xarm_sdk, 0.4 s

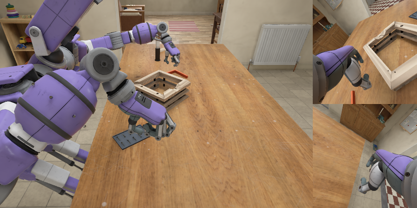R 471 -320 272, 0 0 -100, 99 -17 0, 26, tips 16 18 106, 16 75 107, 6 44 74, -10 40 66. L 591 449 140, 0 0 -100, -67 74 0, 26, tips 16 -18 107, 16 -75 108, 7 -44 74, -10 -40 66. Base. Camera 476 -713 638, 2 83 -56, 100 -2 1
right.set_servo_cartesian([470.8, -320.3, 272.3, 179.9, -0.1, 80.2])
right.set_gripper_position(232)
right.move_thumb(16.4, 18.2, 106.2)
right.move_index(16.3, 75.2, 107.4)
right.move_middle(6.2, 43.5, 74.3)
right.move_ring(-10.0, 40.3, 65.8)
left.set_servo_cartesian([590.9, 449.2, 140.1, 179.8, -0.1, -137.8])
left.set_gripper_position(235)
left.move_thumb(16.0, -17.9, 106.6)
left.move_index(16.2, -75.1, 107.5)
left.move_middle(6.5, -43.7, 74.2)
left.move_ring(-9.8, -40.4, 65.8)
base.move(0.0, 0.0, 0.0)

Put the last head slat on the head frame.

right.set_servo_cartesian([470.8, -319.9, 272.4, 179.9, -0.1, 80.2])
right.set_gripper_position(234)
right.move_thumb(15.5, 18.4, 106.1)
right.move_index(16.0, 75.0, 107.4)
right.move_middle(6.2, 44.0, 74.1)
right.move_ring(-10.1, 40.8, 65.5)
left.set_servo_cartesian([590.9, 449.4, 139.9, 179.8, -0.1, -137.8])
left.set_gripper_position(236)
left.move_thumb(15.9, -17.8, 106.7)
left.move_index(16.3, -75.1, 106.9)
left.move_middle(6.5, -43.7, 74.1)
left.move_ring(-9.8, -40.2, 65.4)
base.move(1.3, 10.2, 0.0)
